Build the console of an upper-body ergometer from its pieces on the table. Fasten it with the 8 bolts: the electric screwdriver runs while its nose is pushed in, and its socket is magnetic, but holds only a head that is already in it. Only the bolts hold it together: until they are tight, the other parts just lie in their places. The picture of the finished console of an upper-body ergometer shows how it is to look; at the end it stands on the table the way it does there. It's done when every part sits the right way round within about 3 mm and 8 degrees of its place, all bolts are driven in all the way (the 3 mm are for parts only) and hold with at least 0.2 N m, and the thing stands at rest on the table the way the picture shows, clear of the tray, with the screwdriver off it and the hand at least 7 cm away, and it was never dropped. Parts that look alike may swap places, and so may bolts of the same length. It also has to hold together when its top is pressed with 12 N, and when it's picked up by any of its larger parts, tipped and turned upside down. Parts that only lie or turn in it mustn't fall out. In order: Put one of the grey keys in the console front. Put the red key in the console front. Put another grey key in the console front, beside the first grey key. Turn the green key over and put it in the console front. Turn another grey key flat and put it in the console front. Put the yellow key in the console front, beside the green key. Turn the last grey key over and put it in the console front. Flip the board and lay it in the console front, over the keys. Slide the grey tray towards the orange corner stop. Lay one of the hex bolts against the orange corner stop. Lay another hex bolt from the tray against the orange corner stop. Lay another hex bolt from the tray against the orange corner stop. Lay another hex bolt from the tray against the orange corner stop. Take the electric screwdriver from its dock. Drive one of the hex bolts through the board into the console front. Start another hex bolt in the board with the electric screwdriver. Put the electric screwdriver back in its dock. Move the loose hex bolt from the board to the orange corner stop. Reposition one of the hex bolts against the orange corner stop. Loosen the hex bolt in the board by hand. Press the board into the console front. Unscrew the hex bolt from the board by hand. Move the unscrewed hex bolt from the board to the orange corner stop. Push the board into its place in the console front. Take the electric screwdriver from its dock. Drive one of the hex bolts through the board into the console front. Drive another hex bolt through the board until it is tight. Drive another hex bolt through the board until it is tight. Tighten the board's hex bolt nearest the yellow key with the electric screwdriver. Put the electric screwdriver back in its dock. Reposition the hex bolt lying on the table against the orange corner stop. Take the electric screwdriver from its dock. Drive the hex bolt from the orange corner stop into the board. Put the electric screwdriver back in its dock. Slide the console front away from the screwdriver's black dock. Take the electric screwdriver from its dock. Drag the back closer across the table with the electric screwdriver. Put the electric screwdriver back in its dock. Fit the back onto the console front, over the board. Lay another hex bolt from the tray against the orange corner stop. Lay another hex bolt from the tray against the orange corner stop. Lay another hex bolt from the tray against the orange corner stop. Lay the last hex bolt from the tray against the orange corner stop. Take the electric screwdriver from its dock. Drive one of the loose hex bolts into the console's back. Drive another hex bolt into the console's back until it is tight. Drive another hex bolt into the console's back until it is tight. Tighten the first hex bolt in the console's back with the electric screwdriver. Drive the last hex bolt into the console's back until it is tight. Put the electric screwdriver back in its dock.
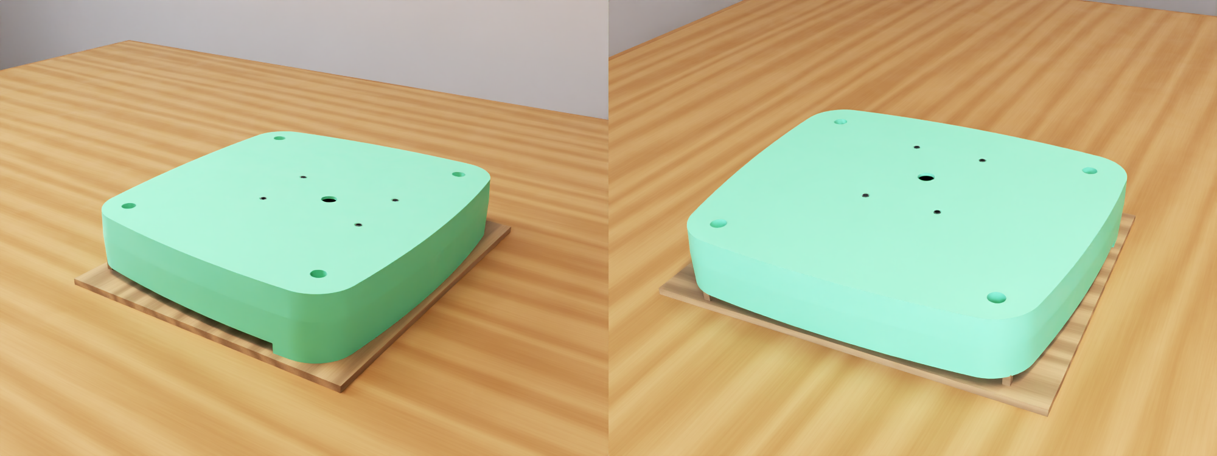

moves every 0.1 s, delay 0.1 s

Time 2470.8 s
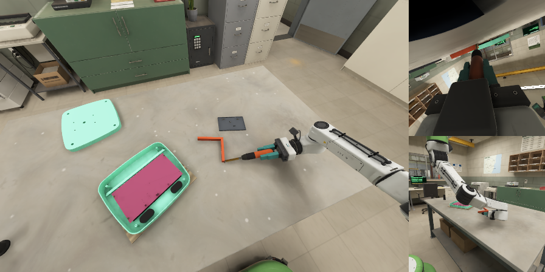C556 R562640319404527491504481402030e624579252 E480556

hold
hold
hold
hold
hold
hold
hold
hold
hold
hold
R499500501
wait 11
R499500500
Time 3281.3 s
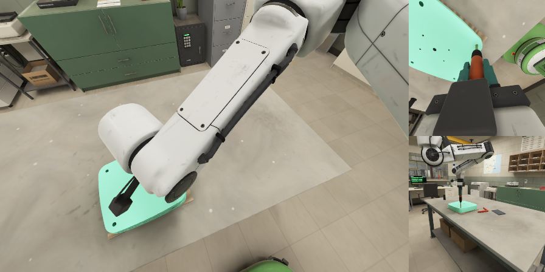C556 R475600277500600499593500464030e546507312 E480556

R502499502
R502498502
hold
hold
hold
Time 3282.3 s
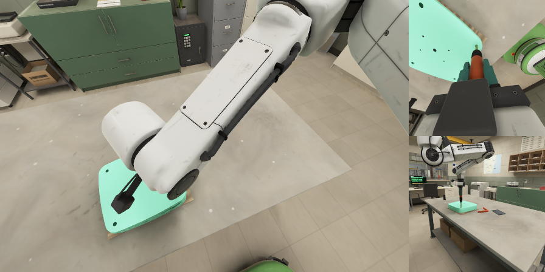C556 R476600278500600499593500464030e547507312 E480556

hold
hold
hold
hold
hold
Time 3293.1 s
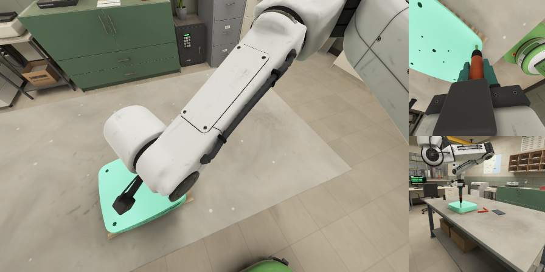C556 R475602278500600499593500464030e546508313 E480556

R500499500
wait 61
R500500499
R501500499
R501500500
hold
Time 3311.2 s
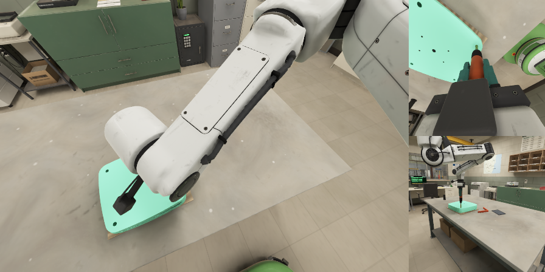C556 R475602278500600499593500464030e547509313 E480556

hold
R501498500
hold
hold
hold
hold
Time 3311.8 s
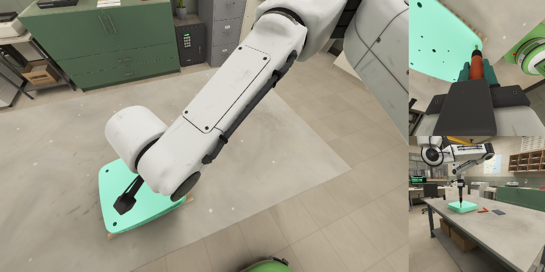C556 R476602278499600499593500464030e547509313 E480556

hold
hold
hold
hold
hold
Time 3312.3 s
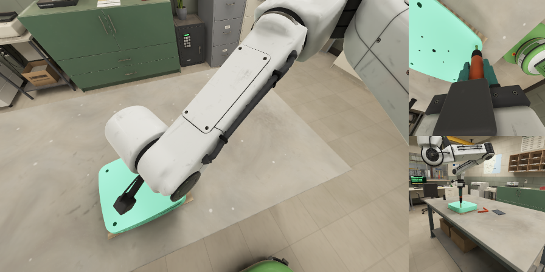C556 R476602278499600499593500464030e547509313 E480556

hold
hold
hold
hold
hold
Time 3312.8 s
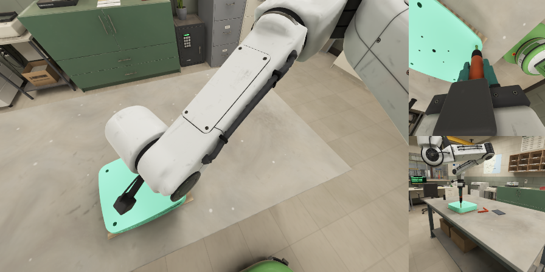C556 R476602278499600499593500464030e547509313 E480556

hold
hold
hold
hold
hold
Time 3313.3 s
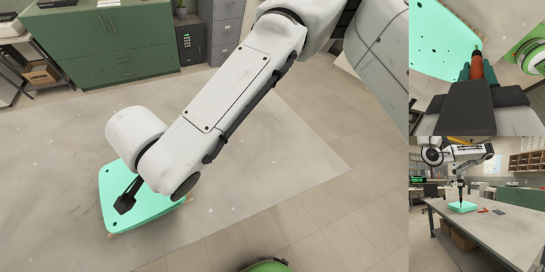C556 R476602278499600499593500464030e547509313 E480556

hold
hold
hold
R500498500
hold
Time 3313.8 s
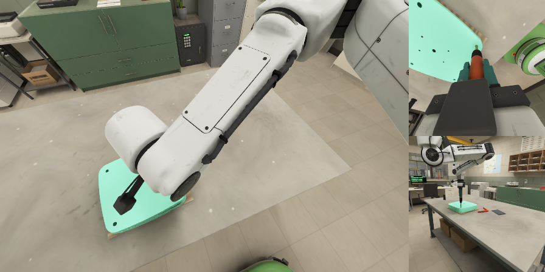C556 R476602278499600499593500464030e547509313 E480556

R500498500
hold
hold
hold
hold
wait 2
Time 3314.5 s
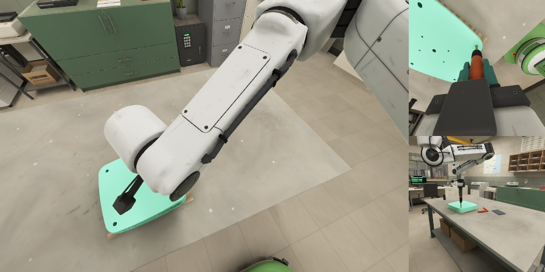C556 R476601278499600499593500464030e547508313 E480556

hold
hold
hold
hold
hold
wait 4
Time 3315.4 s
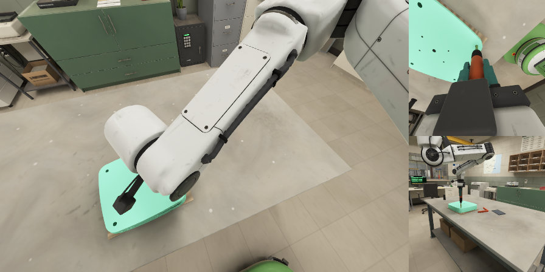C556 R476601278499600499593500464030e547508313 E480556

hold
hold
hold
hold
hold
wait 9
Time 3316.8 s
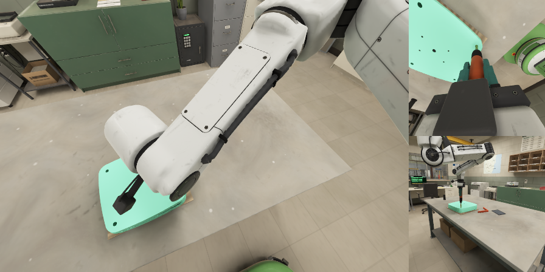C556 R476601278499600499593500464030e547508313 E480556

hold
hold
hold
hold
hold
hold
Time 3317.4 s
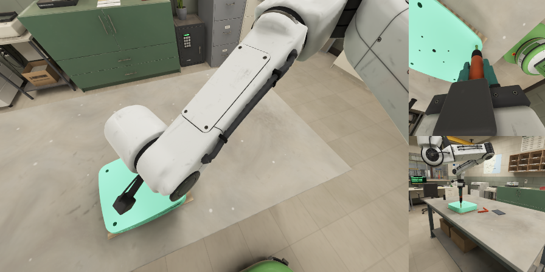C556 R476601278499600499593500464030e547508313 E480556

hold
hold
hold
hold
hold
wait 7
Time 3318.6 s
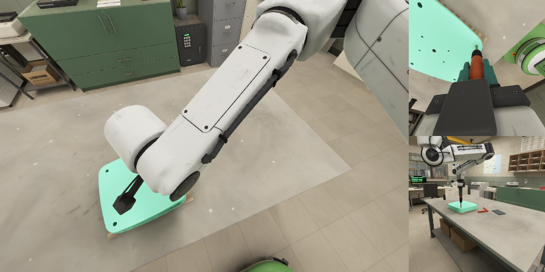C556 R476601278499600499593500464030e547508313 E480556

hold
hold
hold
hold
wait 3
R500498500
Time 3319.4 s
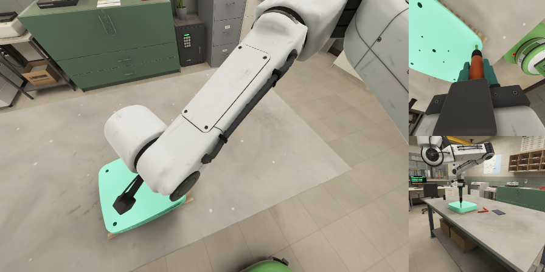C556 R476601278499600499593500464030e547508313 E480556

hold
R500497500
hold
R500497500
R500497500
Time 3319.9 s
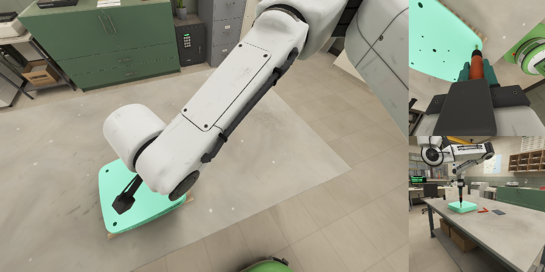C556 R475601278500600499593500464030e547508313 E480556

R500497499
R500497499
hold
R500497500
R500497500
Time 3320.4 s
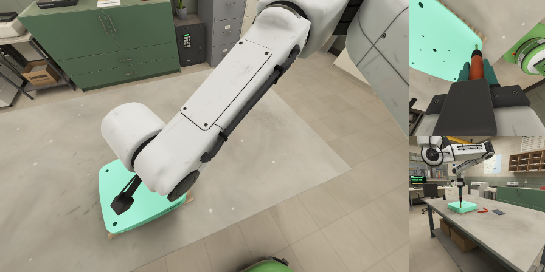C556 R475600278500600499593500464030e547507313 E480556

R500497500
R501497500
R501497500
hold
hold
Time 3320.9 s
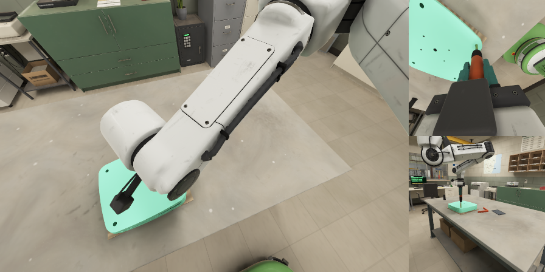C556 R476599278500600499593500464030e547507312 E480556

hold
hold
hold
hold
hold
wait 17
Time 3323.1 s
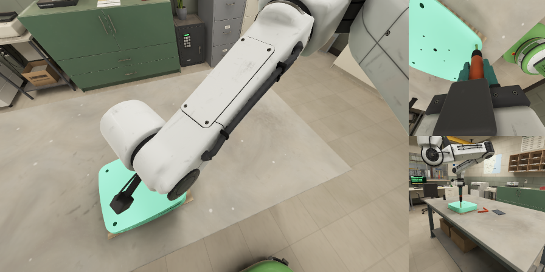C556 R476599278500600499593500464030e547507312 E480556

hold
hold
hold
hold
hold
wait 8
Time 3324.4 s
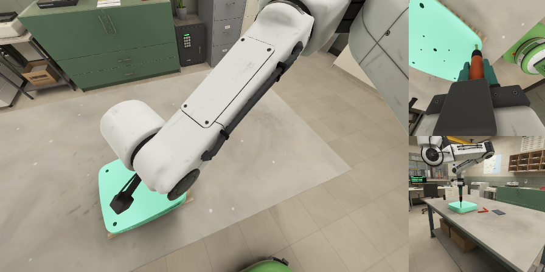C556 R476599278500600499593500464030e547507312 E480556

hold
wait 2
R499499499
R499499498
R499498498
R499498497
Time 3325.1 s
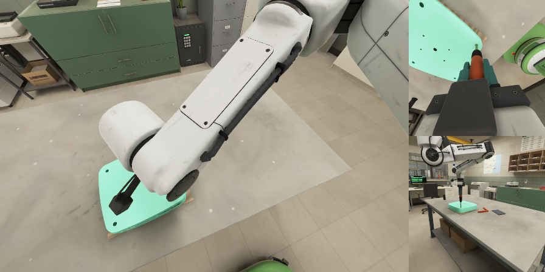C556 R475599277500600499593500464030e547507312 E480556

R499499497
R499499497
R499499498
R499499497
R499499498
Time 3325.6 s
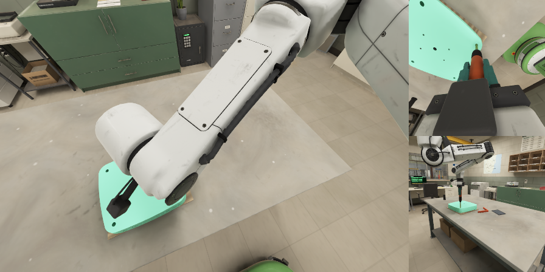C556 R475599276500600499593500464030e546507312 E480556

hold
hold
hold
hold
hold
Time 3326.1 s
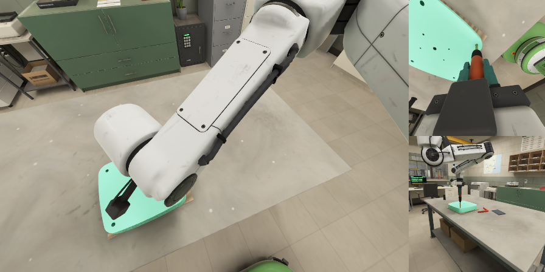C556 R475599276500600499593500464030e546507312 E480556

hold
hold
hold
hold
hold
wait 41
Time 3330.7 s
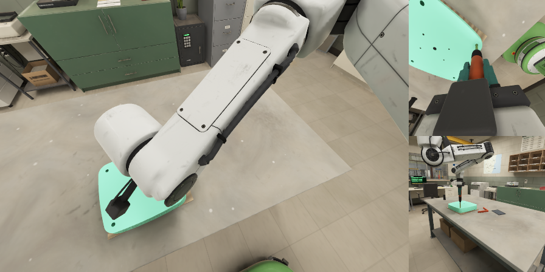C556 R475599276500600499593500464030e546507312 E480556

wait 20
R500498501
R500497501
R500495501
R500493501
R501493500
R501493500
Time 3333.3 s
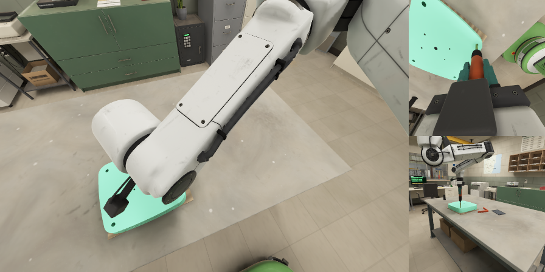C556 R475597276500600499593500464030e547506312 E480556

R500493500
R500492501
R501492502
R502491504
R502491506
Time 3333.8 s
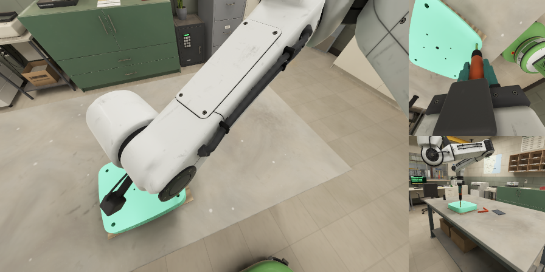C556 R475594277500600499593500464030e547504312 E480556

R502492506e506492498
R502495504
hold
hold
hold
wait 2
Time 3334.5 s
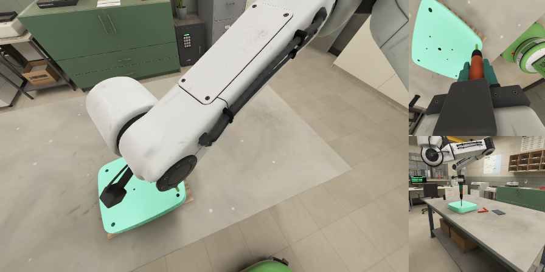C556 R476591279500600499593500464030e550501311 E480556

hold
hold
hold
hold
hold
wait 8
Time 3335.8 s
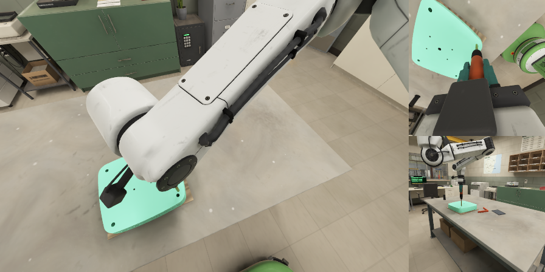C556 R476591279500600499593500464030e550501311 E480556

hold
hold
hold
hold
hold
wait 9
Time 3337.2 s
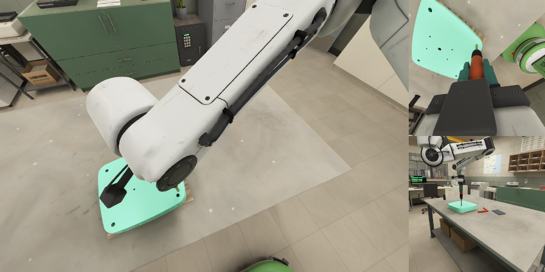C556 R476591279500600499593500464030e550501311 E480556

hold
hold
hold
hold
hold
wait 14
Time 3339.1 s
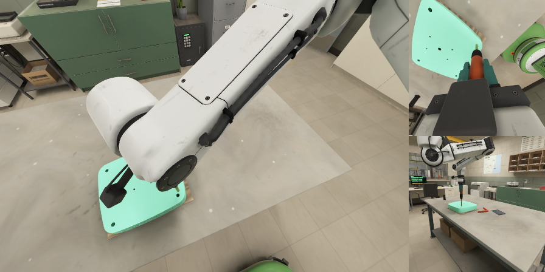C556 R476591279500600499593500464030e550501311 E480556

hold
hold
hold
hold
hold
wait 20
